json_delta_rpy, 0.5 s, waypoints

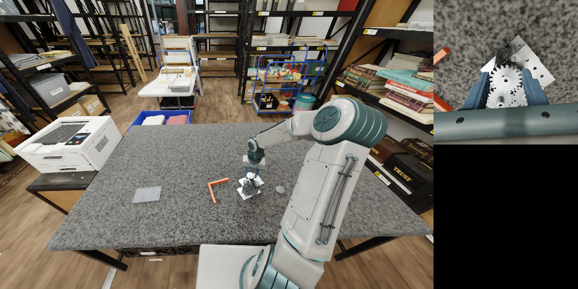R 501 -18 121, -1 -1 -100, -20 -98 1, 43. Base. Camera 8 153 765, 75 2 -66, 3 -100 0

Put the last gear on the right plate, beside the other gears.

{"arm": {"position": {"x": -0.4, "y": 0.0, "z": -3.9}, "rotation": {"roll": 0.0, "pitch": -0.1, "yaw": 0.5}, "grip": 0.31}, "base": {"forward": -0.1, "left": 0.0, "turn_left": 0.0}}
